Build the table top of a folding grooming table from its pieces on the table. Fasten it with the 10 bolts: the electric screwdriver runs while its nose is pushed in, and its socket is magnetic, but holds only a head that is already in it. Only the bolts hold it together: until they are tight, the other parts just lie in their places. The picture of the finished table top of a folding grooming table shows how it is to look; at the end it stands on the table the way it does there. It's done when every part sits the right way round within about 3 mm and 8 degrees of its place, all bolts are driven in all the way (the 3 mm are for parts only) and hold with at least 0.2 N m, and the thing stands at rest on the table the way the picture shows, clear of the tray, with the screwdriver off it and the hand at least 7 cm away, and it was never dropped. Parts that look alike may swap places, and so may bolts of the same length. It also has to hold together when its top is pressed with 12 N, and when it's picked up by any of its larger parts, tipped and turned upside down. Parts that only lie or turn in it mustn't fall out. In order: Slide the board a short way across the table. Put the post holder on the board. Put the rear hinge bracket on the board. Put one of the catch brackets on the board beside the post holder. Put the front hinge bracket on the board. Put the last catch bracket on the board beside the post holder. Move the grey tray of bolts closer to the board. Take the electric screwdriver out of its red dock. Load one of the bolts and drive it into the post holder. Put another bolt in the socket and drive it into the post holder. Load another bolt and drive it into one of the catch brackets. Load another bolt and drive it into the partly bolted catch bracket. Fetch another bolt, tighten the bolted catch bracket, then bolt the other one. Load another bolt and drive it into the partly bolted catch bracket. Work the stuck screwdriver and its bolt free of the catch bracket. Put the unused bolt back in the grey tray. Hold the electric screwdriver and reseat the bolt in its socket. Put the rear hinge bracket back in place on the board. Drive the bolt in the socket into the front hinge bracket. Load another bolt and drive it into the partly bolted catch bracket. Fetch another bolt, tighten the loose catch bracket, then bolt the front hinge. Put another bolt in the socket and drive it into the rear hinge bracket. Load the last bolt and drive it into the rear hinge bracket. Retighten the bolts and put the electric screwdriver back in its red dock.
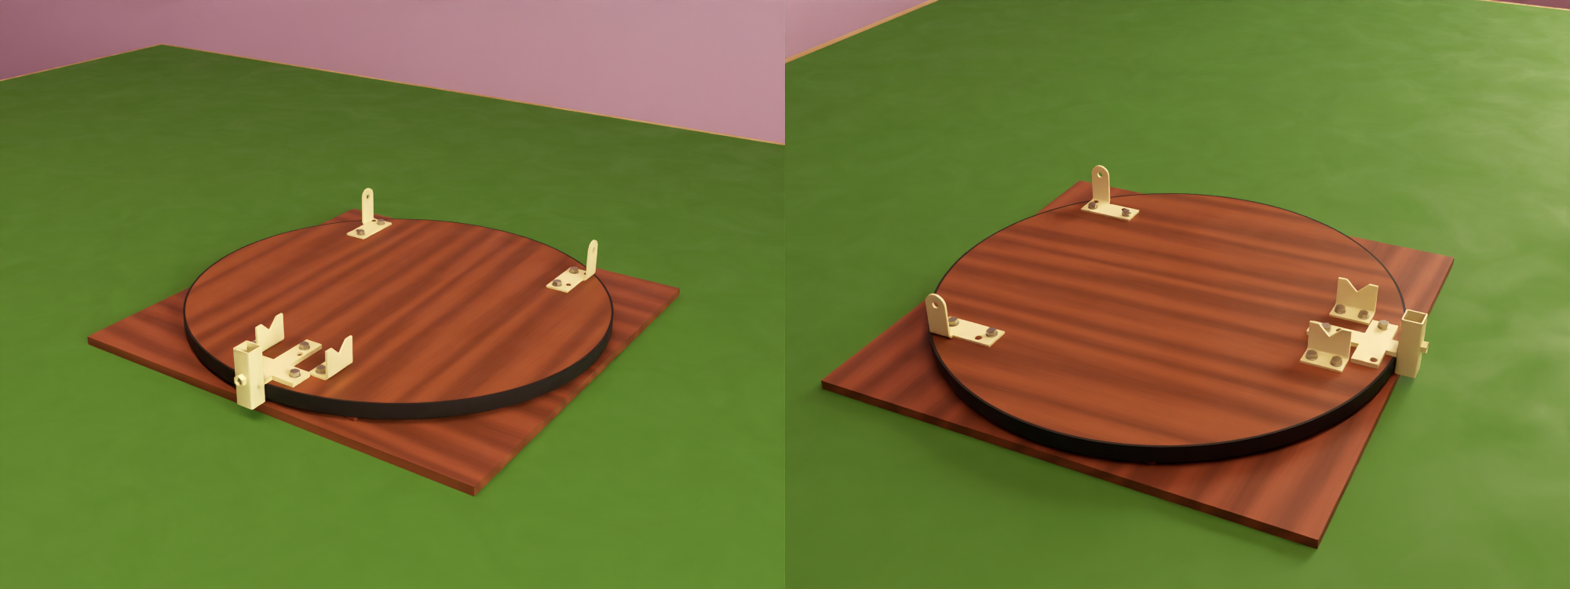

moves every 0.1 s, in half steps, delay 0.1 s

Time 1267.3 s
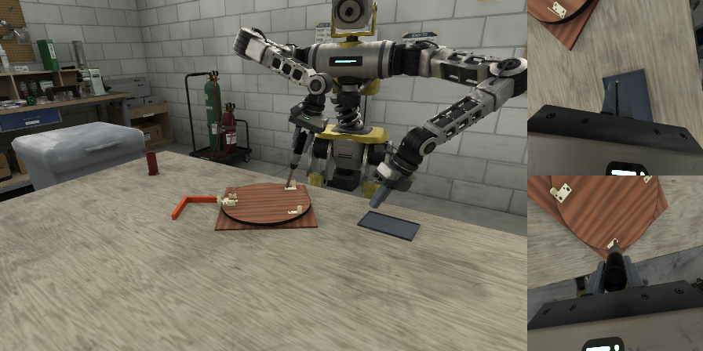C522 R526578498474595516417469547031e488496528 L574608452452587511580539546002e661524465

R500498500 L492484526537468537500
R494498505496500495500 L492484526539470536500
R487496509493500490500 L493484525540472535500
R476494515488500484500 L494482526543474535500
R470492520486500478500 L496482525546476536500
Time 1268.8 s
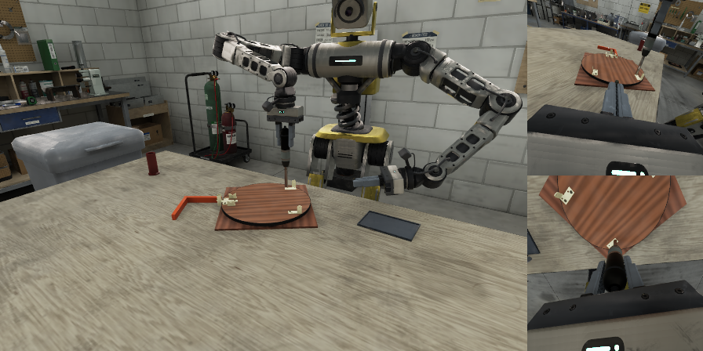C522 R516576505500600500413500550031e467497552 L564597469403515520520500598002e672547481

L500500500
hold
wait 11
R500500500
R500502500
R500506500
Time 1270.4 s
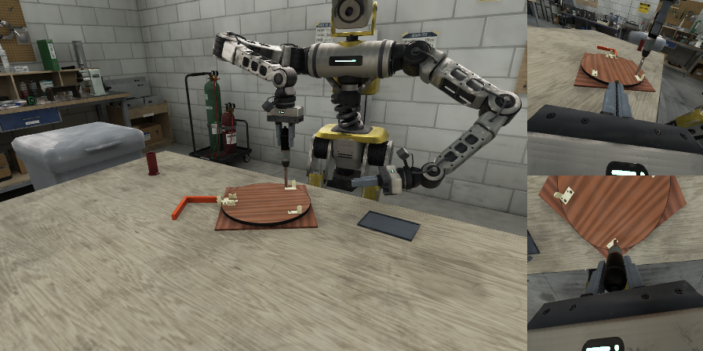C522 R516576505500600500413500550031e467497552 L563597469403515520520500598002e671547481

R500506500
R500506500
R500508500
hold
R499508498
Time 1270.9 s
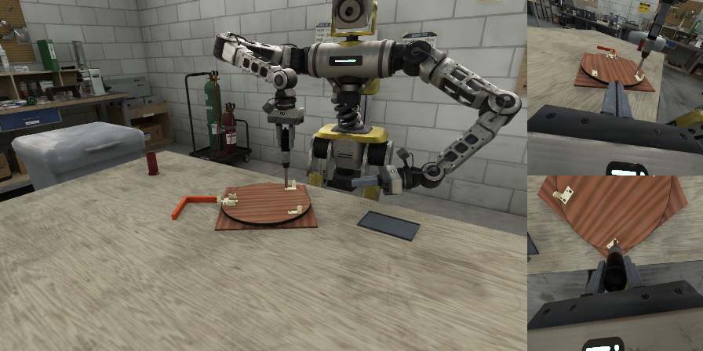C522 R516577504500600500413500550031e467498552 L563597469403515520520500598002e671547481

hold
hold
R500504500
hold
R501506502
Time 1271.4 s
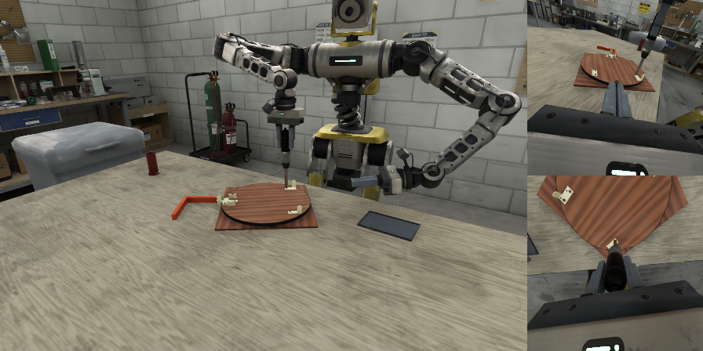C522 R516577504500600500413500550031e468498551 L563597469403515520520500598002e671547481

R500506503
hold
R497504502
hold
hold
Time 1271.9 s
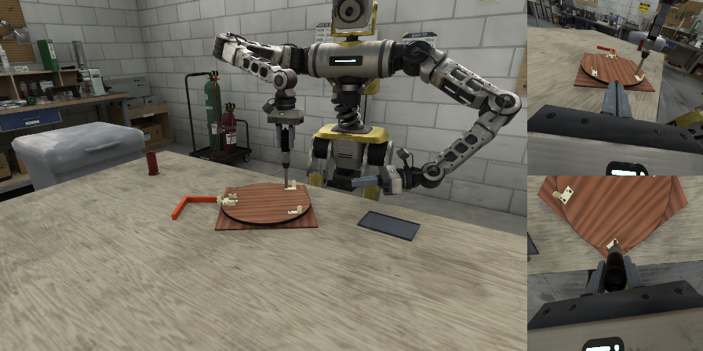C522 R516577505500600500413501550031e467498552 L563597469403515520520500598002e671547481

R497506500
R499506498
hold
hold
hold
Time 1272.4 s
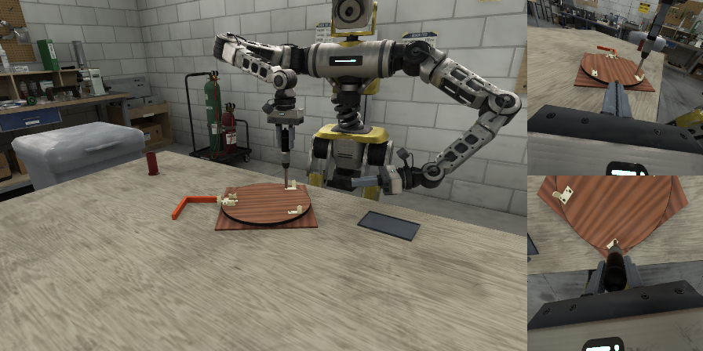C522 R516577504500600500413500550031e467498552 L563597469403515520520500598002e671547481

R500506500
hold
hold
hold
hold
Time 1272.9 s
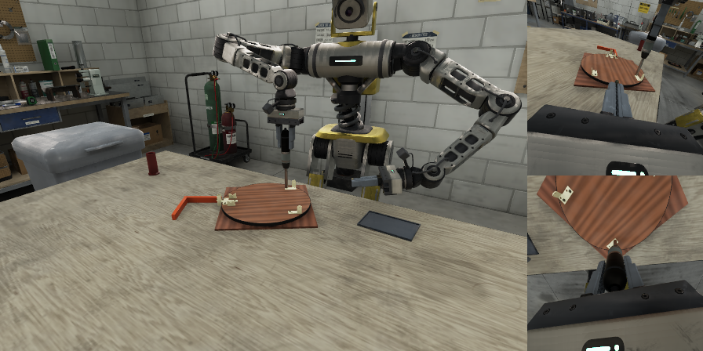C522 R516578504500600500413500550031e467498551 L563597469403515520520500598002e671547481

hold
hold
R500502500
R500500500
R498500501
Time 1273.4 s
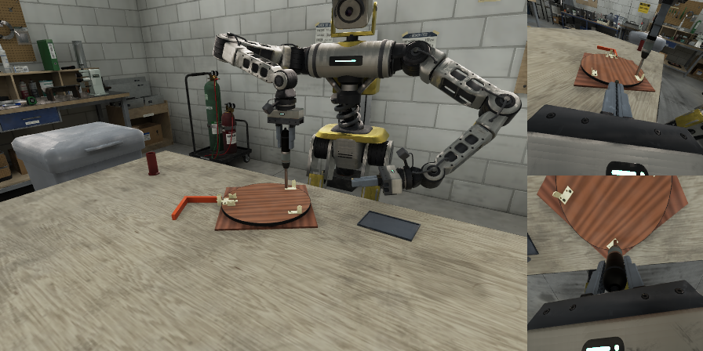C522 R516577504500600500413500550031e468498551 L563597469403515520520500598002e671547481

R498500501
hold
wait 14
R500502500
R500504500
R500508500
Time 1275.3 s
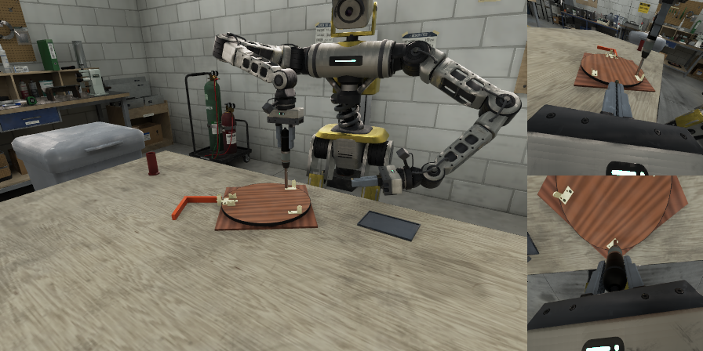C522 R516577505500600500413500550031e467498552 L563597469403515520520500598002e671547481

R500510500
R499510498
R499510498
hold
R500510500
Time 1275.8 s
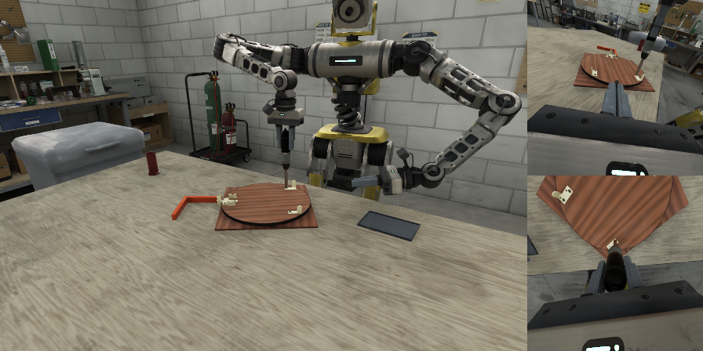C522 R516578504500600500413500550031e467498551 L563597469403515520520500598002e671547481

hold
R500510500
hold
hold
R500510500
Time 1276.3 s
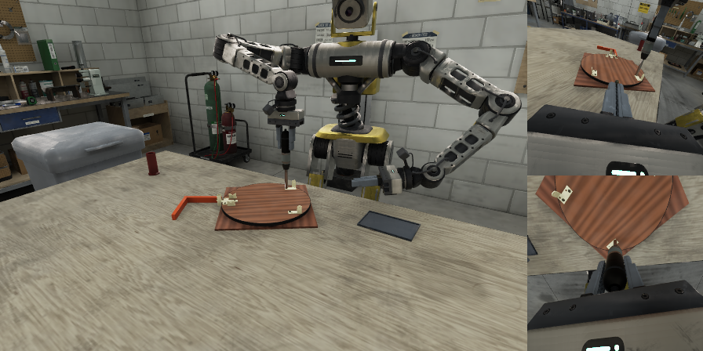C522 R516578504500600500413500550031e468498551 L563597469403515520520500598002e671547481

hold
hold
hold
hold
hold
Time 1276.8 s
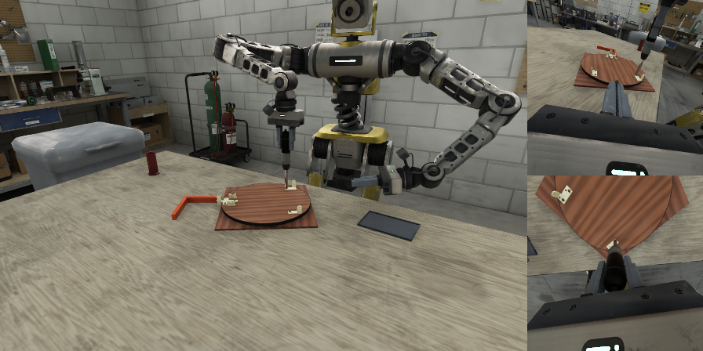C522 R516579504500600500413500550031e468498551 L563597469403515520520500598002e671547481

hold
hold
hold
hold
hold
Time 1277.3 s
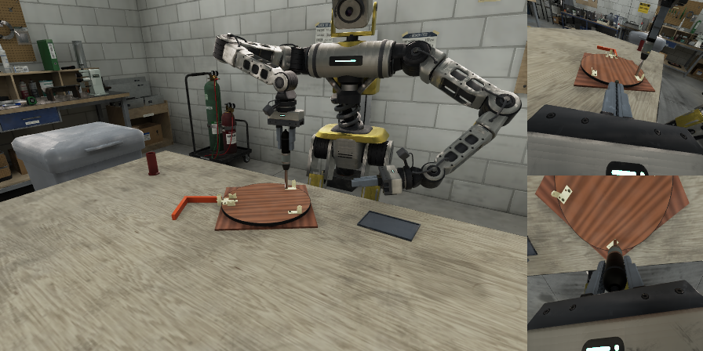C522 R516579504500600500413500550031e468499551 L563597469403515520520500598002e671547481

hold
R499506498
R499502498
R500500500
R500498500
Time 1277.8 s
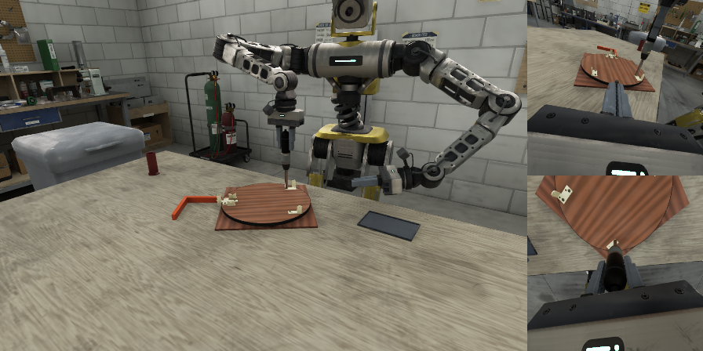C522 R516578504500600500413500550031e468498551 L563597469403515520520500598002e671547481

R500498500
hold
hold
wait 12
R499500498
R499496498
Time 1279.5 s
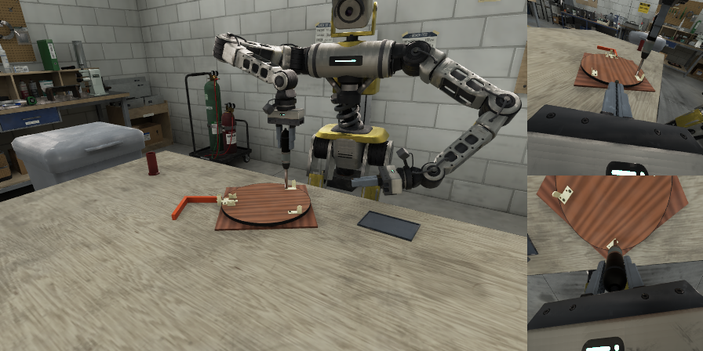C522 R516578504500600500413500550031e468498551 L563597469403515520520500598002e671547481

R500490500
R502476499
R506460495
R518454487
R531454475e522472476
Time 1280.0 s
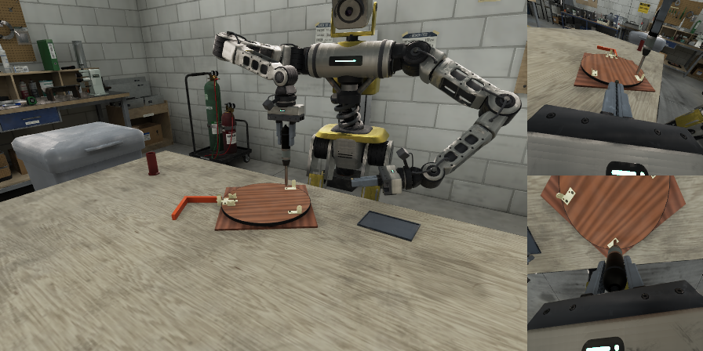C522 R517574504500600500413500550031e468496552 L563596469403515520520500598002e671547481

R549456462
R561458455
R568460450
R570464447
R570466447e562484445
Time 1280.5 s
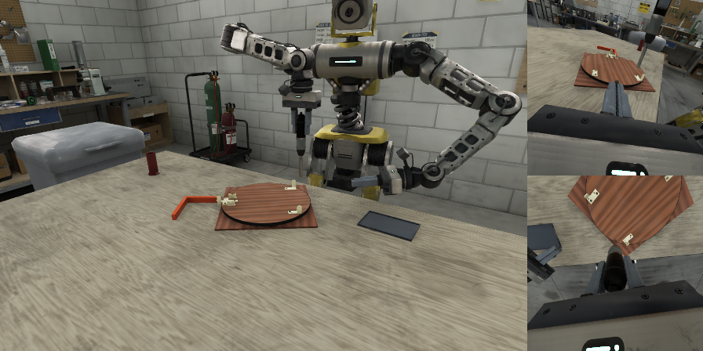C522 R530562494500600500413500550031e477490540 L563597469403515520520500598002e672547481

R570466447
R570464447
R569464449
R568468450
R563474451
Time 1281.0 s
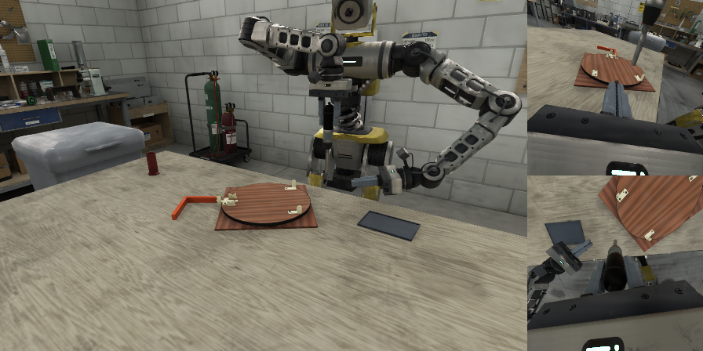C522 R548553480500600500413500550031e495488526 L563597469403515520520500598002e672547481

R555486457e563500471
R546496464
R533500474
R521502485
R510500493
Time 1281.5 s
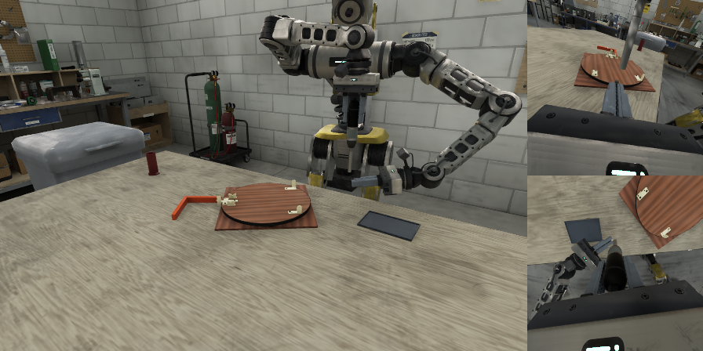C522 R562550469500600500413500550031e511489519 L563597469403515520520500598002e672547481

hold
hold
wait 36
R500500500
R501506502
R500512503
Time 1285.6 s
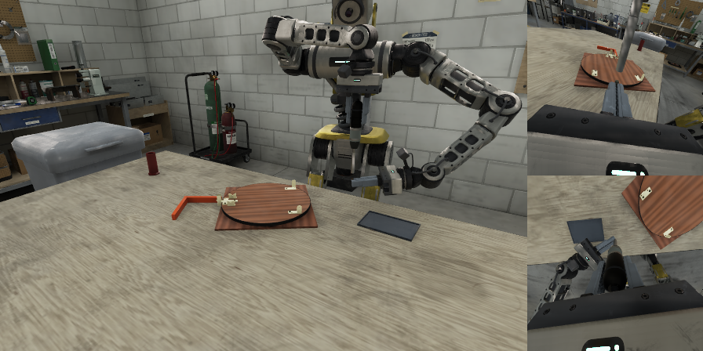C522 R563551468500600500413500550031e512489518 L563597469403515520520500598002e672547481

R500516503
R500518500
R500516500
R500514500
R500512500
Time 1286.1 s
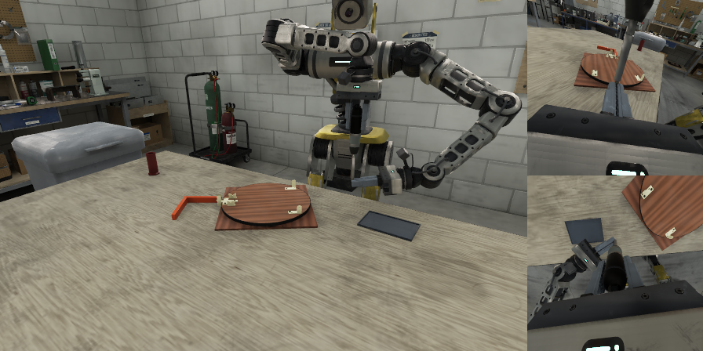C522 R563555468500600500413500550031e512491518 L563597469403515520520500598002e672547481

R500512500 L498494501501500502500
R500512500
R500510500
hold
hold
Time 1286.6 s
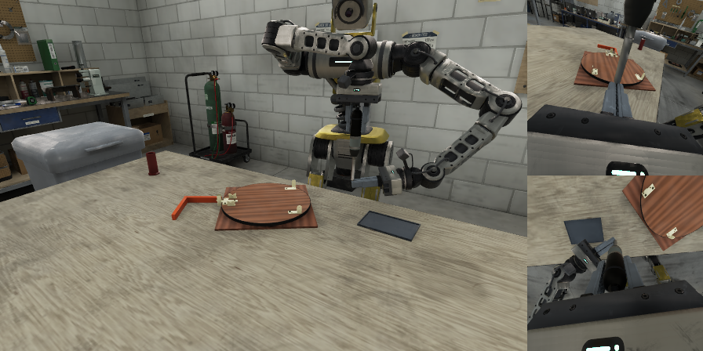C522 R563557468500600500413500550031e511492517 L563597469403516520520500598001e672547481

R500502500 L500496500
R500500500 L500496500
R500498500
hold
R500500500
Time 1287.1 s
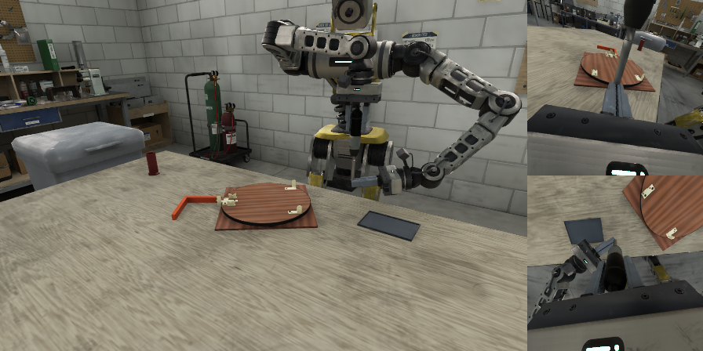C522 R563556468500600500413500550031e512492517 L563597469403516520520500598002e671547481

hold
hold
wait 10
L500498500500500500514
L500498500500500500505
hold
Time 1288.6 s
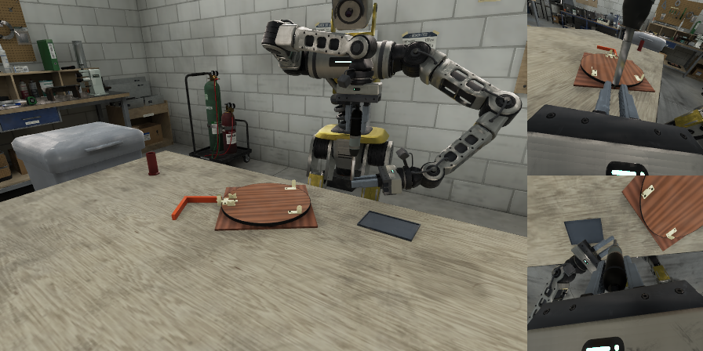C522 R563556468500600500413500550031e512492517 L563596469403515520520500598012e671547481

R500498500
hold
hold
L500502500500500500495
L503502500
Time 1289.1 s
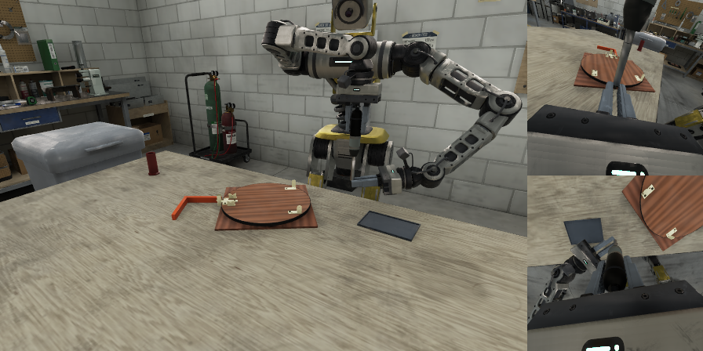C522 R563556468500600500413500550031e512492517 L563596469403515520520500598009e672547481

R500492500 L506500501500500500514
R496488505501500502500 L514498499
R488486511 L528498494498500501510
R475496523504500505500 L539486492
R457510536505500511500 L547470490501500502522
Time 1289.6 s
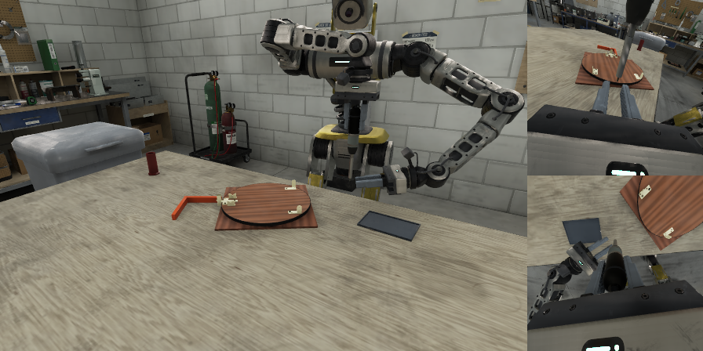C522 R562555470499600500413499550031e511491518 L567596468403515520520500598021e673546482

R445524550509500516500e467488516 L550450491
R438534560510500517500 L550432491500500500528
R433538564512500516500 L544428493
R431538565512500516500 L535438494500500500503
R435534560510500517500 L522458496
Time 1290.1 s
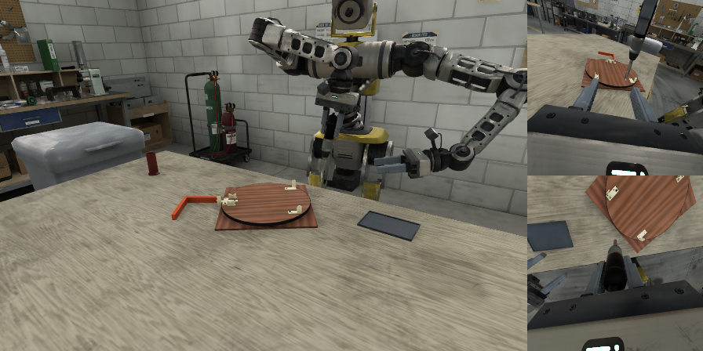C522 R546563485485598509414483549031e501489522 L580581466403515520520500598060e683532485

R440530554509500516500 L512476496
R452522543508500511500e479496513 L506490498
R467514529506500508500
R482506516
hold
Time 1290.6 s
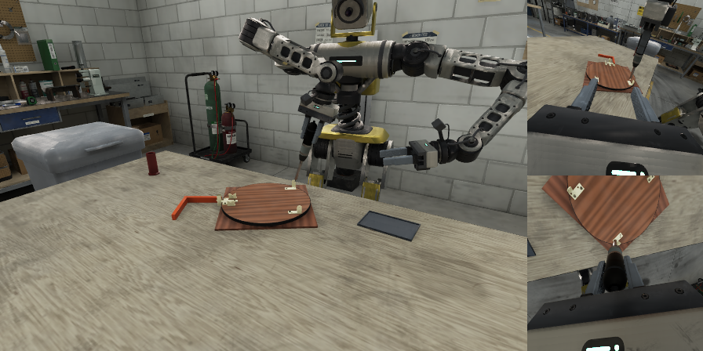C522 R533570496474595515417470547031e494489526 L582576465403515520520500598060e686527486

R500500500501500502500
R502498499
hold
hold
hold
hold
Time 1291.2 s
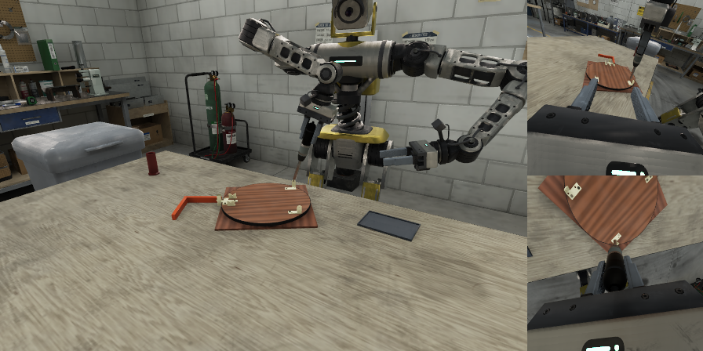C522 R533570496474595516417469547031e494489526 L582576465403515520520500598060e686527486

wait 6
R501500502
R501504504
R500510507
R500518507
R500524507
R502524506
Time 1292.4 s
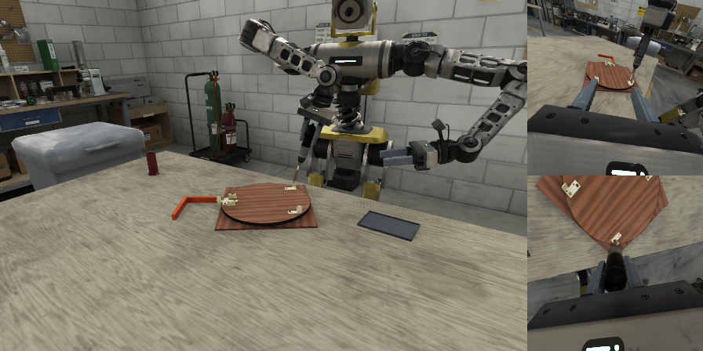C522 R533572498474595516417470547031e493490526 L582576465403515520520500598060e686527486

R501520504
R501514502
R500508500
hold
R500500500499500498500
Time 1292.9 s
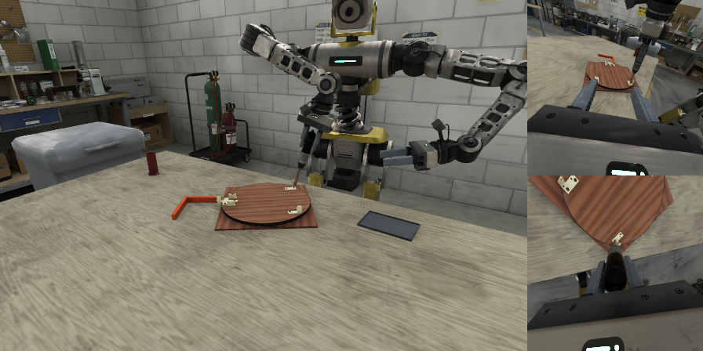C522 R533577498474595516417469547031e494493525 L582576465403515520520500598060e686527486

R495500504495500494500
R486498508493500488500
R478494514490500483500
R471492518486500478500
R470494520487500475500
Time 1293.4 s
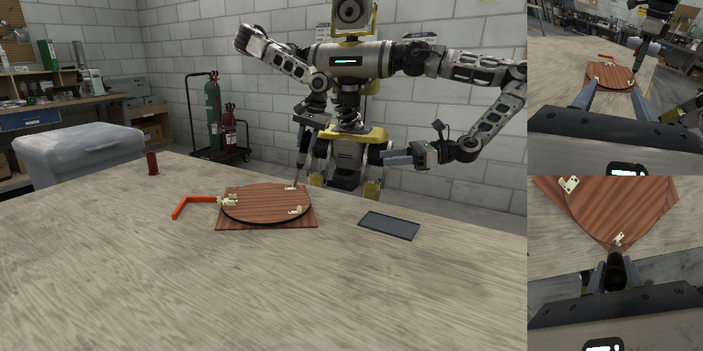C522 R530577500482598511415478548031e487493530 L582576465403515520520500598060e686527486

R469494518488500477500e438500568
R475496513490500483500
R483496510493502488500
R489498505
R496498501499500498500
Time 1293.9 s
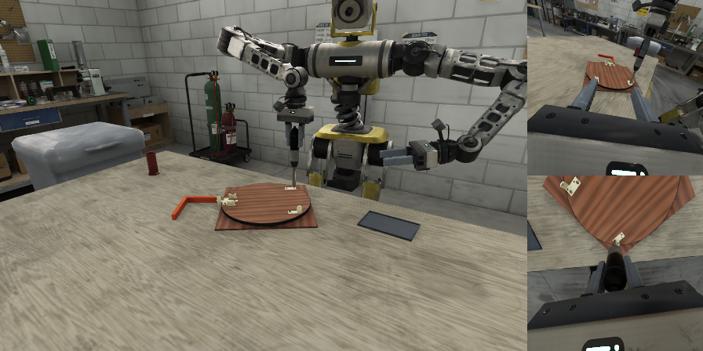C522 R523576504500600500413499550031e472493546 L582576465403515520520500598060e686527486

hold
hold
hold
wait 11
R500500500
R500502500
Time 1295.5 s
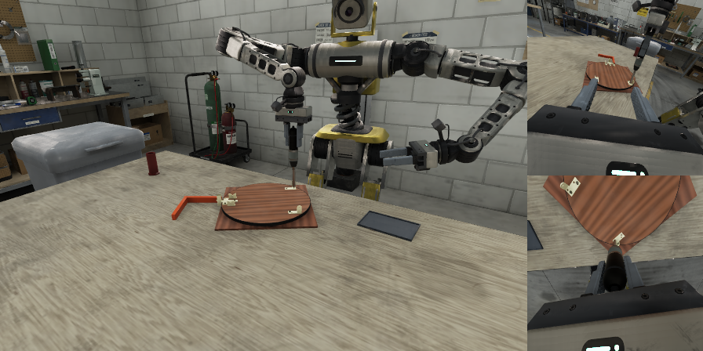C522 R523576504500600500413500550031e471493547 L582576465403515520520500598060e686527486

R500504500
R500506500
R500506500
R500508500
R499508498
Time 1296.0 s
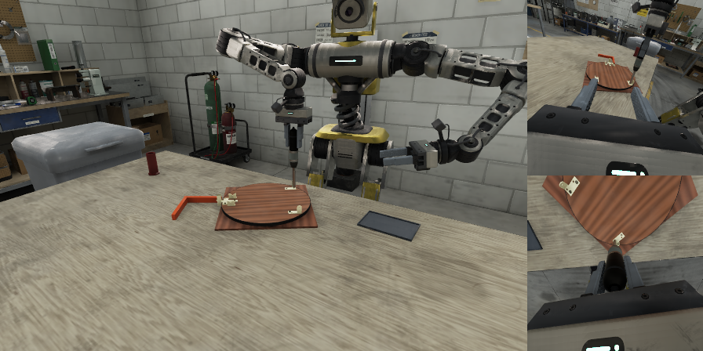C522 R523577504500600500413500550031e471494546 L582576465403515520520500598060e686527486

hold
hold
R499506498
hold
R499506498
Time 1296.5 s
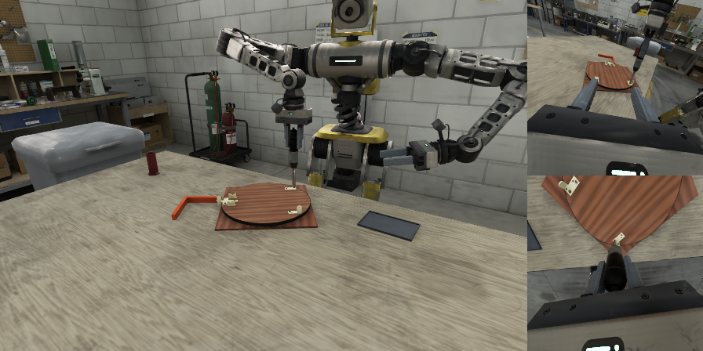C522 R523577504500600501413500550031e472494546 L582576465403515520520500598060e686527486

R500506500
hold
R501504502
R498504501
hold
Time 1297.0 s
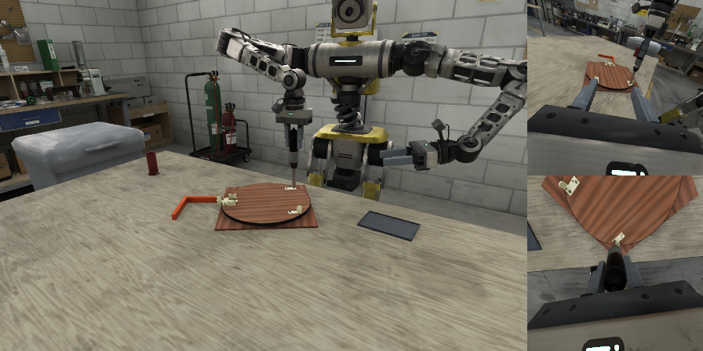C522 R523577504500600500413500550031e472494546 L582576465403515520520500598060e686527486

R497506502
R498506501
hold
R499506498
hold
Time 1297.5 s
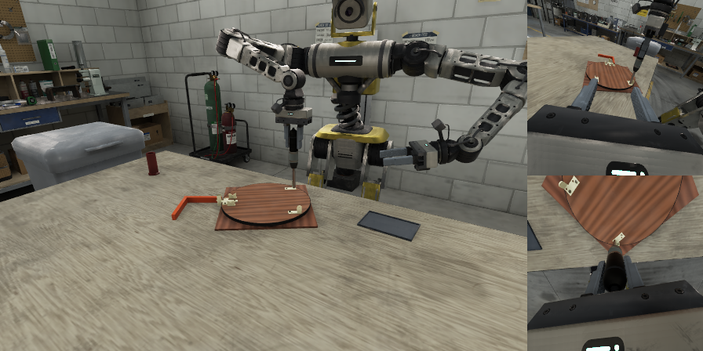C522 R523578504500600500413500550031e471494546 L582576465403515520520500598060e686527486

R500504500
R500504500
hold
hold
hold
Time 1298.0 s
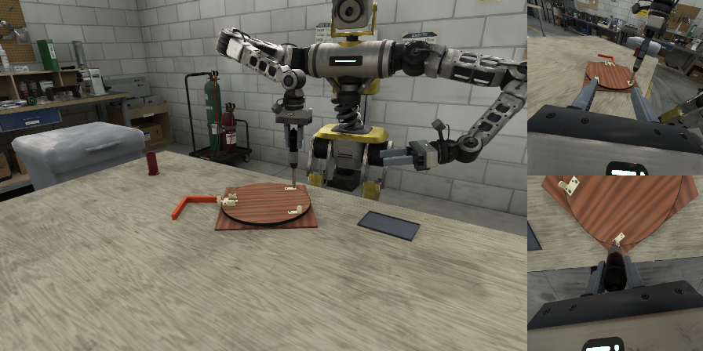C522 R523578504500600500413500550031e471494546 L582576465403515520520500598060e686527486

hold
hold
hold
R500502500
R500500500
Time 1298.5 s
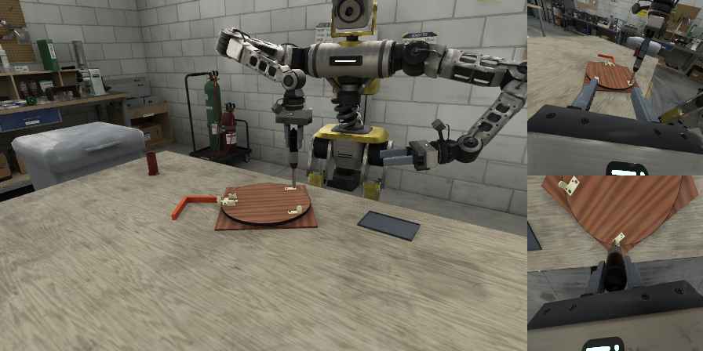C522 R523578504500600500413500550031e471494546 L582576465403515520520500598060e686527486

R500500500
R500500500
hold
hold
hold
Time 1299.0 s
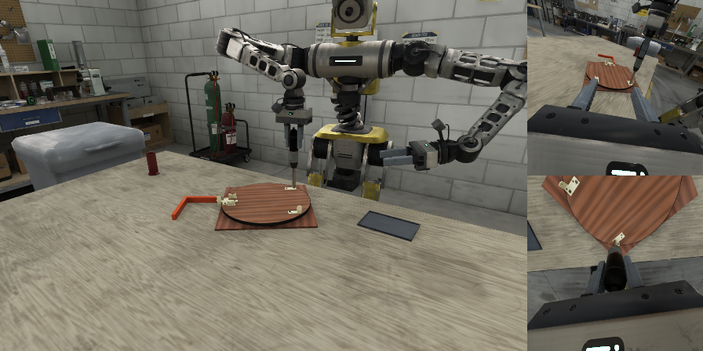C522 R523577504500600500413500550031e472494546 L582576465403515520520500598060e686527486

hold
hold
hold
hold
hold
